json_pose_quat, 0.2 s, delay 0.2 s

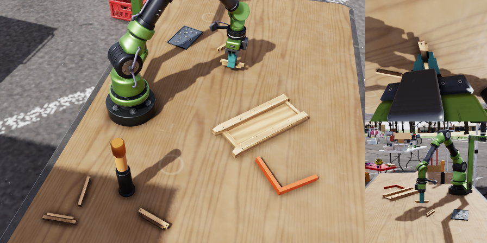R 305 301 38, 1 0 -100, -7 -100 0, 15. Camera 374 -795 888, -16 65 -74, 97 24 1
{"arm": {"position": [0.305, 0.301, 0.038], "rotation": [0.001, -0.999, 0.036, -0.005], "gripper": 0.015}}

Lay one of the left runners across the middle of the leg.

{"arm": {"position": [0.333, 0.254, 0.054], "rotation": [-0.010, -0.981, -0.192, -0.008], "gripper": 0.008}}
